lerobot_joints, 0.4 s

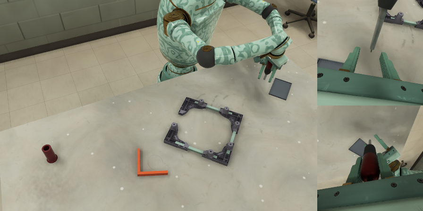R joints 107 32 -81 80 144 -103 12, 569 -103 251, -8 42 -90, -93 29 21, 32. L joints 78 31 -79 93 105 -48 162, 554 -23 101, 14 -78 -61, -98 -18 0, 46. Torso joints 235. Base. Camera 774 -1204 1086, -41 51 -75, 78 63 0
{"right_j1.pos": 107.3, "right_j2.pos": 32.2, "right_j3.pos": -81.3, "right_j4.pos": 80.4, "right_j5.pos": 144.1, "right_j6.pos": -103.1, "right_j7.pos": 12.1, "right_grip.pos": 29, "left_j1.pos": 78.3, "left_j2.pos": 30.7, "left_j3.pos": -78.9, "left_j4.pos": 93.1, "left_j5.pos": 105.2, "left_j6.pos": -47.7, "left_j7.pos": 162.2, "left_grip.pos": 42, "t1.pos": 235.1, "forward.pos": 0.0, "left.pos": 0.0, "turn_left.pos": 0.0}

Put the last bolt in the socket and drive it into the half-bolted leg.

{"right_j1.pos": 109.6, "right_j2.pos": 34.1, "right_j3.pos": -81.9, "right_j4.pos": 79.8, "right_j5.pos": 147.0, "right_j6.pos": -105.7, "right_j7.pos": 14.4, "right_grip.pos": 0, "left_j1.pos": 80.6, "left_j2.pos": 34.8, "left_j3.pos": -79.5, "left_j4.pos": 96.7, "left_j5.pos": 107.8, "left_j6.pos": -49.0, "left_j7.pos": 161.3, "left_grip.pos": 42, "t1.pos": 235.5, "forward.pos": 0.1, "left.pos": 0.0, "turn_left.pos": 0.0}
